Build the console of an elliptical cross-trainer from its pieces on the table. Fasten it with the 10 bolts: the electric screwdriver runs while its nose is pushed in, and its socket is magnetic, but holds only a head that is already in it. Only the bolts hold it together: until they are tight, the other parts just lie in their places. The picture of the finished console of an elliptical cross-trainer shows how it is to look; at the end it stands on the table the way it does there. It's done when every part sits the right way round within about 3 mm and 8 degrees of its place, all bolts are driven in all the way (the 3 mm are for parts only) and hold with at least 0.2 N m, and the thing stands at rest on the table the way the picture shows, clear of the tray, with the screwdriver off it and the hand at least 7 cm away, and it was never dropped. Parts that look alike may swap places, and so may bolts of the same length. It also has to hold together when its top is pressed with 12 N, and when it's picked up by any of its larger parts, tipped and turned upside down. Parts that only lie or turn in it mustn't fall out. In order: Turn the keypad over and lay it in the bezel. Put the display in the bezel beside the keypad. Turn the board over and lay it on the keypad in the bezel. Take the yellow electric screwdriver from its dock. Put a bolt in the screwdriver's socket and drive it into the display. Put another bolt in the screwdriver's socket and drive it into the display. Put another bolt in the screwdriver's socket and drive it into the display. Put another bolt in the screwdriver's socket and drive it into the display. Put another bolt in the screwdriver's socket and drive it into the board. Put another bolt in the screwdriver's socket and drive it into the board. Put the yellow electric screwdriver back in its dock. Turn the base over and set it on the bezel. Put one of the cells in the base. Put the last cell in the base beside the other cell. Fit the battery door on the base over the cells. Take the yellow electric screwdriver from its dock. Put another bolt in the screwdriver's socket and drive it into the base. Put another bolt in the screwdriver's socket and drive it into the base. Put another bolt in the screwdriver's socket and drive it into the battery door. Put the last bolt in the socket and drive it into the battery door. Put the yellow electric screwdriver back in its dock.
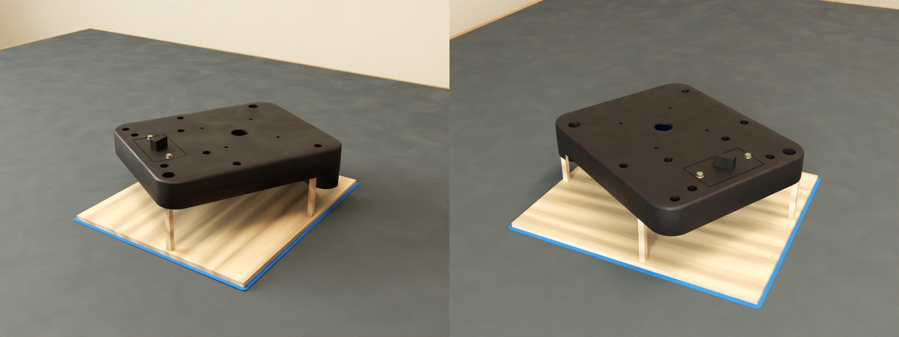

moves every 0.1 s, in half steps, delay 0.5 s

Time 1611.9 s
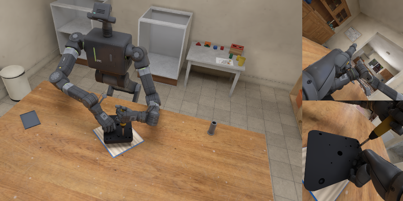C540 R449761487500600500586500449004t517533607i518561608m506543574r490540566l478539559e367715546 L461709484417490555553519583000t566405579i521466565m506470560r489473554l471457572e517750550

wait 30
L500498500
L501462502
L501428502
L499408502
R497494503t500503500i500497501 L497418505
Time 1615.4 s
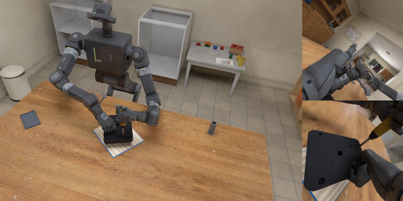C540 R449761487500600500586500449004t517533607i518561608m506543574r490540566l478539559e367715546 L461709484417490555553519583000t566405579i521466565m506470560r489473554l471457572e517750550

R497478505t501504498i501496499r500500499 L495440506
R491460505t502512494i502489494m500500498r500500497l501500498 L499458502
R499500502t503519488i504483488m500500497 L499500502
Rt502517489i503485490m500500497r500500497l501501497
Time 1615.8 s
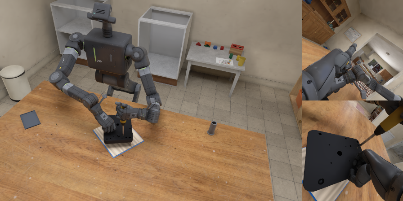C540 R449761487500600500586500449004t517533607i518561607m506543574r490540566l478539559e367715546 L461699484417489555552518583000t566405579i521466565m506470559r489473554l471457571e519748547

Rt502515491i503488493m500500497r500500497l501500497
Ri503487493m500500497r500500497l500500498
Rt502516490i503485492m500500497r500500497l500500498
Rt499495502i499503503m500500505r500500504l500500504
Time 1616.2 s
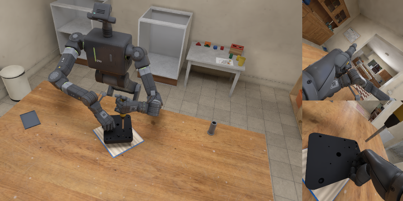C540 R448757487500600500586500449000t518541603i520553604m506543572r490540564l479539558e365714546 L461691484417489555552519583000t566405579i521466565m506470559r489473554l471457571e520745544

Rr500501504
Rr500500504
Rt500498501r500500502
hold
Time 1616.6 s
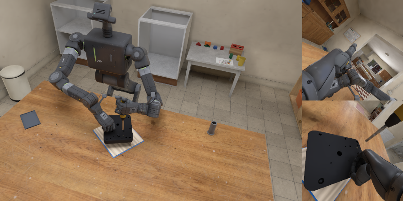C540 R449760487500600500586500449000t518542604i519553605m506543568r490540560l479539555e366715546 L461693484417488555552518583000t566405579i521466565m506470559r489473554l471457571e519746545

hold
hold
hold
hold
hold
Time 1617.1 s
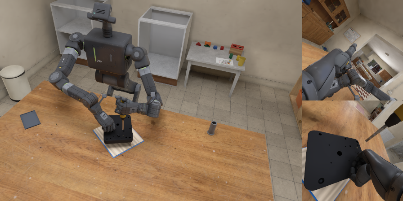C540 R449760487500600500586500449000t518538606i519556608m506543574r490540566l479539559e366715546 L461693484417488555552518583000t566405579i521466565m506470559r489473554l471457571e519746545

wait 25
R499494502
R499480502
R494462502
R473452508500502500500
R446456514500504500500
R415478523500508500500
R400498527500508500500e412506534
R392514529500510500500
R393516527500508500500
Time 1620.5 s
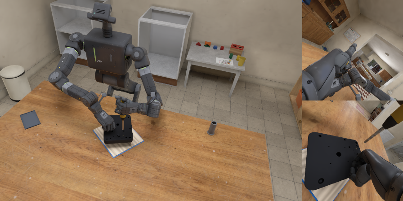C540 R448756487500600500586500449000t518538606i519556608m506543574r490540566l479539559e365713546 L461693484417488555552518583000t566405579i521466565m506470559r489473554l471457571e519746545

R391518525500508500500
R391518525502508499500
R391518525502508499500e423502558
R391518525500510500500
